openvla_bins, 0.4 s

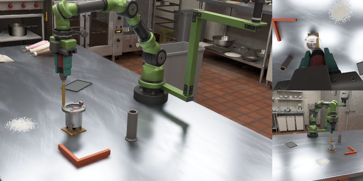R -267 -72 1289, -7 93 35, -76 -28 58, 36. Camera 657, 6 -93 -36

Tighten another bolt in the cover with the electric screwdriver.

127 135 131 128 128 128 70
